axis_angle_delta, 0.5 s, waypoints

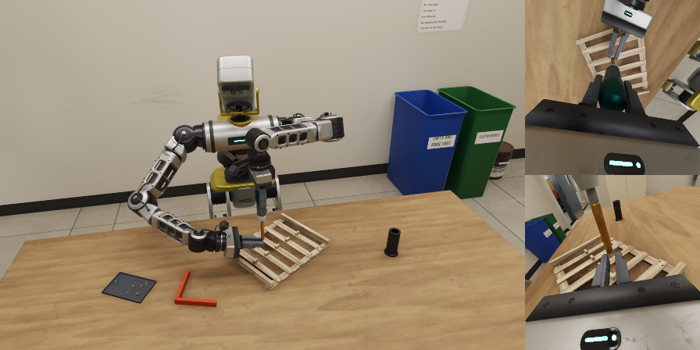R 445 5 88, 0 98 -18, 100 0 0, 11. L 444 17 260, 0 1 -100, -100 -9 0, 37. Base. Camera 1445 -112 931, -86 12 -50, 15 99 -4

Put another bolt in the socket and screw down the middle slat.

right position: 0.0 -2.6 0.4; rotation: 0.64 0.42 -0.64 0.1
left position: 0.1 2.0 0.5; rotation: -0.13 -0.98 0.14 0.1; gripper: 2.7
base: 0.0 0.0 0.0
